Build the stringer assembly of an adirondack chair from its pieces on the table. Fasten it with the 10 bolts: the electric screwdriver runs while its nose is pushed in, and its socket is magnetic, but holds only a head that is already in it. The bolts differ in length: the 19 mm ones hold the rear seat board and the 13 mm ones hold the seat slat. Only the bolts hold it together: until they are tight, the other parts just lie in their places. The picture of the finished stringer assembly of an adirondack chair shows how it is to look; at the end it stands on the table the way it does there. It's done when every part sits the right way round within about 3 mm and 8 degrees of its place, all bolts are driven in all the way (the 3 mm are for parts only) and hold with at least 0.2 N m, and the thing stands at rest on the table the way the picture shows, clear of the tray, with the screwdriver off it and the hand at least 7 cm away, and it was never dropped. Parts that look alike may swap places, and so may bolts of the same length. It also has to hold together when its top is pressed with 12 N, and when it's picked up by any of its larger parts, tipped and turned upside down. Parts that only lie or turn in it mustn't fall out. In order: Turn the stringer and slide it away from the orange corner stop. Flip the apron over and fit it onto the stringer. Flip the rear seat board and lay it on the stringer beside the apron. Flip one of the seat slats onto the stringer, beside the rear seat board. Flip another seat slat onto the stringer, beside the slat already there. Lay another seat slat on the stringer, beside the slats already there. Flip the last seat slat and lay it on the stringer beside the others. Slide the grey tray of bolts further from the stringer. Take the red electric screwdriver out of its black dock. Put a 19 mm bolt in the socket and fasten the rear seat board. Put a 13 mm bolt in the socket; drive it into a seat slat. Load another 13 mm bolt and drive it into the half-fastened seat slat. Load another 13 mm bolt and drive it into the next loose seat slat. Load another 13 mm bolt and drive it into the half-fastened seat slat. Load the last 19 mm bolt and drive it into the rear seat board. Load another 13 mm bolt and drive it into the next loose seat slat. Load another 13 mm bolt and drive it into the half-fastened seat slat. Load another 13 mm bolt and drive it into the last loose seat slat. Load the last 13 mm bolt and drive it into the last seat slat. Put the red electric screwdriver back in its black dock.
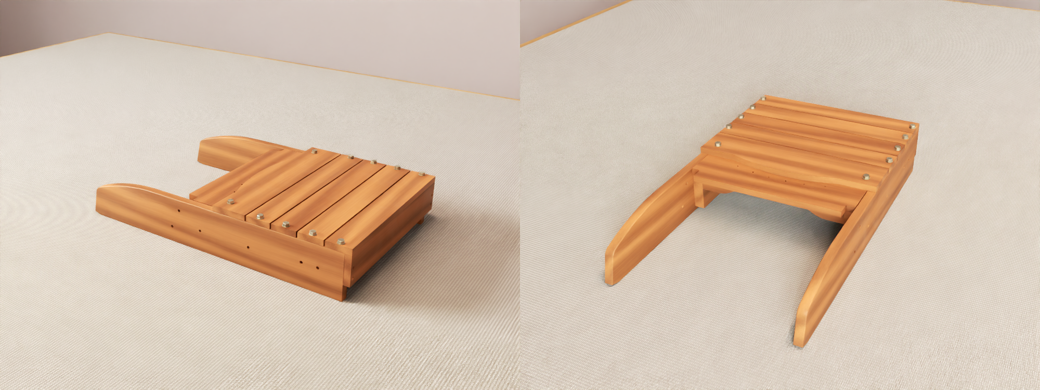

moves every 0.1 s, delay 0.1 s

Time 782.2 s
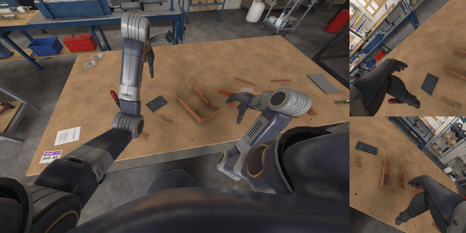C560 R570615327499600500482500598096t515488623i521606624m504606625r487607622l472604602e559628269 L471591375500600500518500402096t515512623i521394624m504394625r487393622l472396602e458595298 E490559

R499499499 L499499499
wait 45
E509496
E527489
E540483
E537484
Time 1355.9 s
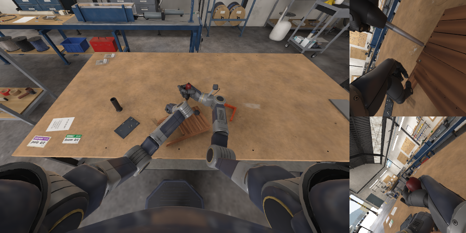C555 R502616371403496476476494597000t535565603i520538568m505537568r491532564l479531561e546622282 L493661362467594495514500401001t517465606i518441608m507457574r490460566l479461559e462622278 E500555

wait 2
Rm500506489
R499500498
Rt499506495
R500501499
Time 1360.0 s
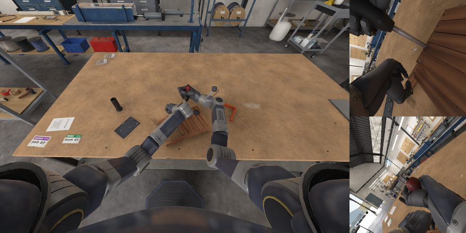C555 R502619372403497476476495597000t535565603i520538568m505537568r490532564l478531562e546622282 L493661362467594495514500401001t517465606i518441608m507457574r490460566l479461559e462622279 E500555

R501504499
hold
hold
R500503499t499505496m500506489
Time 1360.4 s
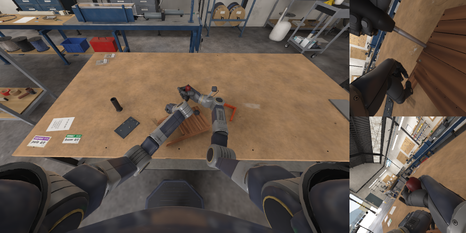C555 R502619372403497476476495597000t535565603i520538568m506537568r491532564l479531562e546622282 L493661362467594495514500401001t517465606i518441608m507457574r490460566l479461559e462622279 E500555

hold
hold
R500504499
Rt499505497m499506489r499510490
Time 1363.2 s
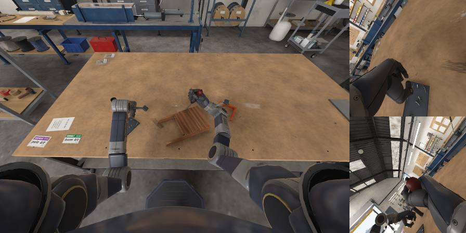C555 R517616366409468474482475595000t535565602i520538568m505537568r491532564l478531561e548621283 L430654360486599498507499400001t517465606i518441608m507457574r490460566l479461559e443630262 E500555

R486482504497500490500r499509490 L451500498501502495500
R480482506495500486500 L452501497501502495500
R478481508494500485500 L455500498501502495500
R477482508494500485500 L460501499500501495500
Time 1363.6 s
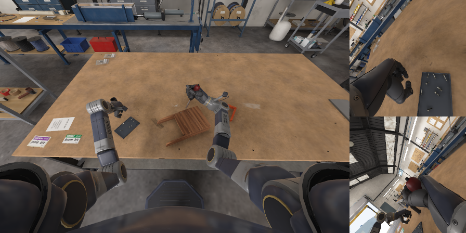C555 R511610368406479475478483596000t535565602i520538568m506537568r491532564l478531561e547622281 L409655359494600499504499400001t517465606i518441608m507457574r490460566l479461559e438628265 E500555

R482485507496501487500 L470500499500501497500
R488489504497501491500m500506489 L480500498500501498500
R494493501498500495500 L491499498
hold
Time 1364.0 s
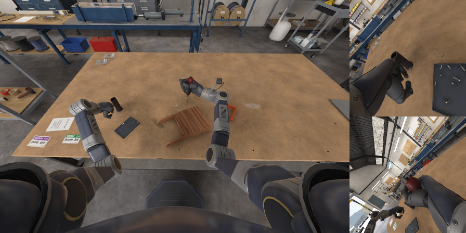C555 R503604371403495476476494597000t535565602i520538568m506537568r491532564l478531561e546621282 L395656359500600499502499400001t517465606i518441608m507457574r490460566l479461559e433626270 E500555

L501499499
hold
Rm499506489e488496504 Le504499503
hold
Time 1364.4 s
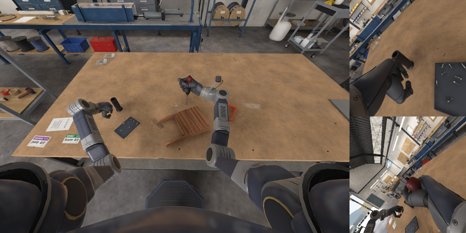C555 R502604371403496476476495597000t535565602i520538568m506537568r491532564l478531561e546621283 L394656359500600499502499400001t517465606i518441608m507457574r490460566l479461559e432625270 E500555

hold
hold
hold
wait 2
Rt498505498
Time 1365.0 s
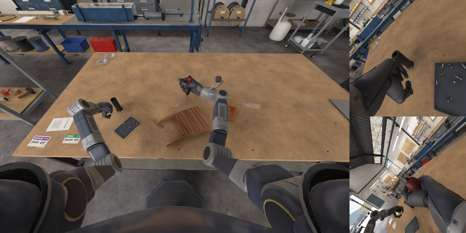C555 R502604371403496476476495597000t535565603i520538568m505537568r491532564l478531561e543620283 L394656359500600499502499400001t517465606i518441608m507457574r490460566l479461559e433625271 E500555

hold
Rm500506488
hold
hold
Rt499506496
hold
hold
Rm501506489
Rt499506496
hold
hold
Rt499506495
hold
Rm500506489
hold
hold
hold
Rt498505497
Rm499506489
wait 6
Rm500506489
Rt499504498
hold
hold
hold
hold
Rt499505497
Rm501506489
hold
L503499497501496500500
L506500495501491499500
L511502491500483499500
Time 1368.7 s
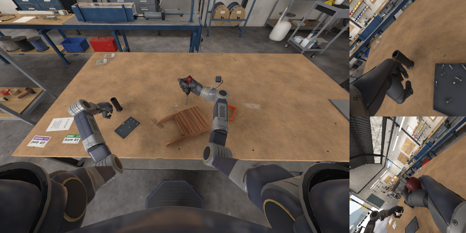C555 R502604371403496476476495597000t535565602i520538568m506537568r491532564l478531561e543620283 L395656358500600500506500400001t517465606i518441608m507457574r490460566l479461559e434626270 E500555

L516503486500475499500
R501499499 L521504484501469498500
Rm500506489 L522505482501465498500
L523505481501464498500
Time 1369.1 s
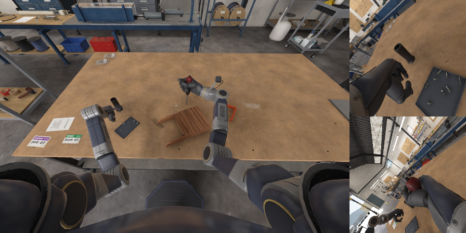C555 R502604371403496476476495597000t535565602i520538568m506537568r491532564l478531561e543620283 L402658353503600501544500410001t517465606i518441608m507457574r490460566l479461559e441630262 E500555

L523505481501463498500
L523505481502463498500
Rm499506489 L523505481502463498500
L523506482502464499500
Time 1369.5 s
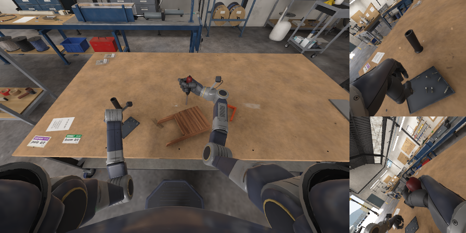C555 R502604371403496476476495597000t535565602i520538568m506537568r491532564l478531561e543620283 L412660345503600507585501447001t517465606i518441608m507457574r490460566l479461559e447632253 E500555

L522509483501466499500
L518513485501471499500
Rt499505496 L514516489501478499500
L508517493500487499500
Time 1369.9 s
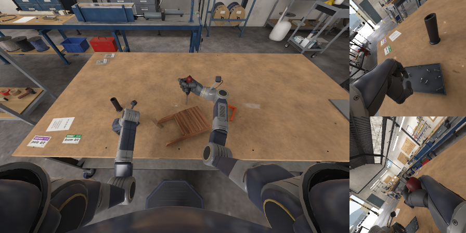C555 R502604371403496476476495597000t535565602i520538568m505537568r491532564l478531561e543620283 L420664338500599511600501491001t517465606i518441608m507457574r490460566l479461559e449632253 E500555

L504515496
L501508498500499500500
Rm500506489
L500500499
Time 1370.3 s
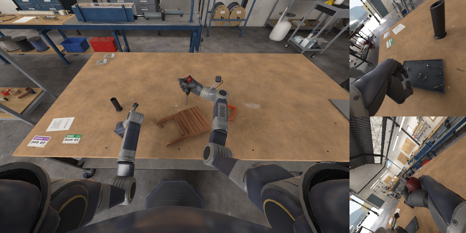C555 R502604371403496476476495597000t535566601i520538568m505537568r491532564l478531561e543620283 L422670337500599511600501499001t517465606i518441608m507457574r490460566l479461559e450632253 E500555

hold
hold
Rt499505498
hold
Rm501506488
hold
hold
hold
Rt498505496i502508487
hold
Rm500506489
hold
Ri501508487
hold
hold
Rm499506489
hold
hold
Rt499505497
hold
hold
hold
Rm500506489
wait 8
Rm501506489
hold
Ri501508487
hold
hold
Rm500506489 L500499499500497500500
L500499499500492500500
L500499499500485500500
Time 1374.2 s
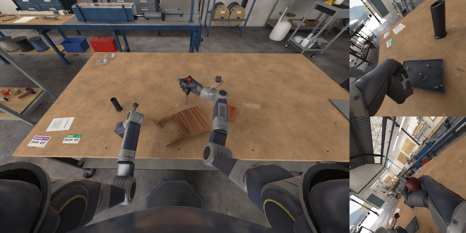C555 R502604371403496476476495597000t535565602i520538568m506537568r491532564l478531561e543620283 L422670337499599511600500501001t517465606i518441608m507457574r490460566l479461559e450632254 E500555

L499499499500479500500
L498499500500473500500
L498499500500470500500
L498499500500468500500
